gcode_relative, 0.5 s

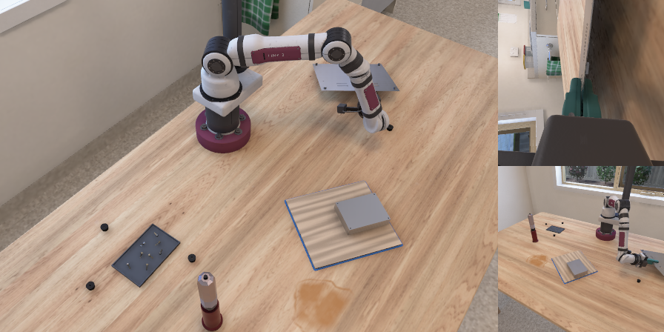R 237 408 51, -60 75 -27, 17 -21 -96, 0. Camera 638 -694 986, -39 50 -77, 78 62 1

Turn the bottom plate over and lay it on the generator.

G91 G1 X-0.1 Y-0.3 Z19.2 A0.0 B0.0 C0.0 S0.0
